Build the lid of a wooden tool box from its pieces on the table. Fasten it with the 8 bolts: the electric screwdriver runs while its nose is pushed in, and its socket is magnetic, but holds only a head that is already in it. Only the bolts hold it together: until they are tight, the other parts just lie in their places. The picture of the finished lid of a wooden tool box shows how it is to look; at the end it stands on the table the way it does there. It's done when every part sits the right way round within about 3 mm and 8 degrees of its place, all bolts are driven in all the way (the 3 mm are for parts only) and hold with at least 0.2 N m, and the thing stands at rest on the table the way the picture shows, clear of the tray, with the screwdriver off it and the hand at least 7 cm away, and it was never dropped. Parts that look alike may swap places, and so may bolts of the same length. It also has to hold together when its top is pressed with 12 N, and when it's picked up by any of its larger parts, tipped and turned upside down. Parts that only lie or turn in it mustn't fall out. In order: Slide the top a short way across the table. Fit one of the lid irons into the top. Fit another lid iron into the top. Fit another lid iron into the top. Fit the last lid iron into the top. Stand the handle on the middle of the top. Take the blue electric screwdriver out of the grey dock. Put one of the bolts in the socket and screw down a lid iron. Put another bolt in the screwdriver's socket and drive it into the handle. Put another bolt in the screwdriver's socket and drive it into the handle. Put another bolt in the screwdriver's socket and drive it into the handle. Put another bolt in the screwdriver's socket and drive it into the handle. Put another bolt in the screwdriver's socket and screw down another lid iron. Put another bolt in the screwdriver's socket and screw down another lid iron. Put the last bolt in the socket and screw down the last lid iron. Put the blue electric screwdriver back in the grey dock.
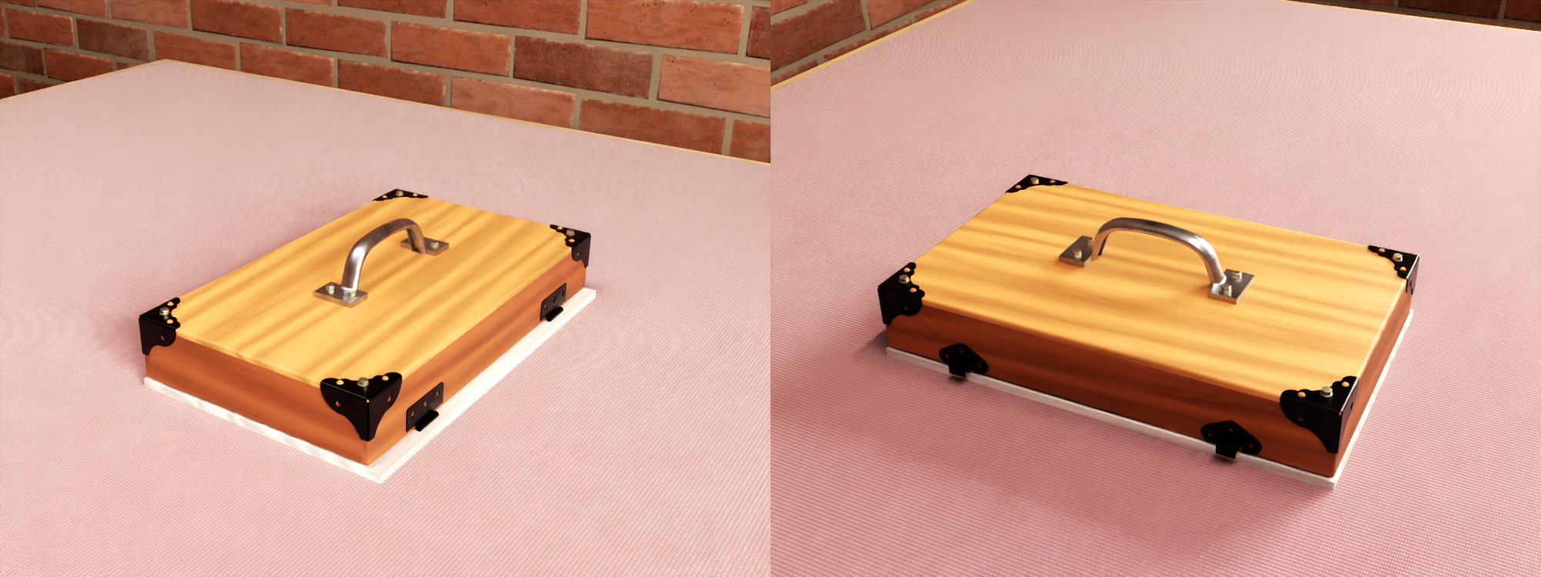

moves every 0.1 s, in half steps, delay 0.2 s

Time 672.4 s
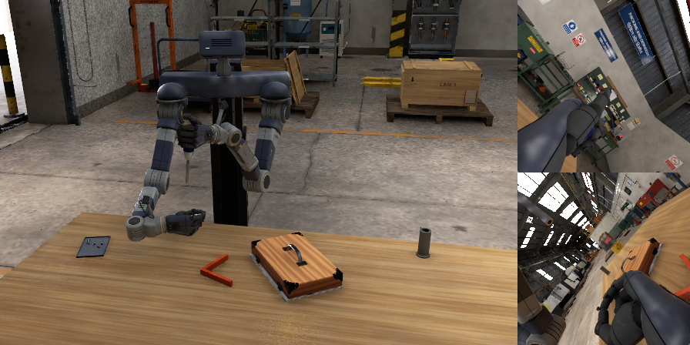C520 R448692671570491571571498430000t518539606i520551608m507545563r490543556l478542551e399686729 L428610655403481484482512598000t564404579i521460576m505462576r489465574l471454576e496687730

R499494499511502497500
R501496501507502498500
R503496503
hold
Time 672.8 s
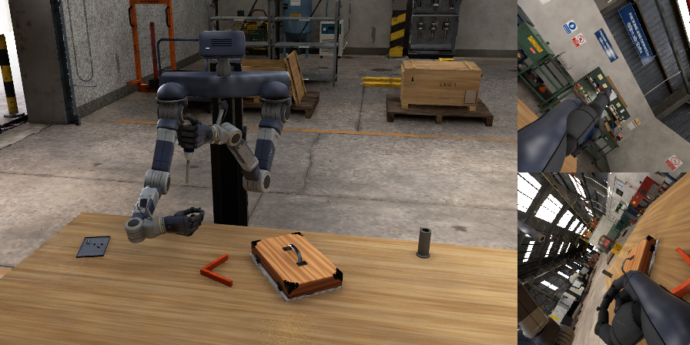C520 R448691670571483569570502429000t518539606i520551608m507545563r490543556l478542551e399687730 L428611655403481484482512598000t564404579i521460576m505462576r489465574l471454576e496687730

hold
hold
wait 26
L503500505
L504512514498500496500
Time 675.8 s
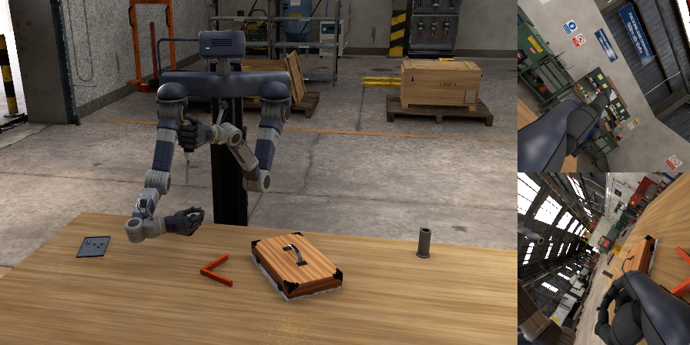C520 R448690670571483568570503428000t518539606i520551608m507545563r490543556l478542551e399687730 L428611655403481484482512598000t564404579i521460576m505462576r489465574l471454576e496687730

L506526527498498493500
L508538536497498492500
L510546543497498489500
L511550545497498489500
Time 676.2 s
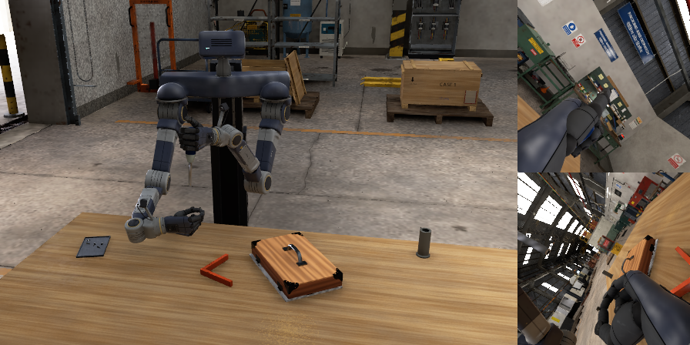C520 R448690670571483568570503428000t518539606i520551608m507545563r490543556l478542551e399687730 L429616659403485484482514597000t564404579i521460576m505462576r489465574l471454576e498691735

L508550545498500490500
L506548538497500492500
L503546527498500493500
L502542513
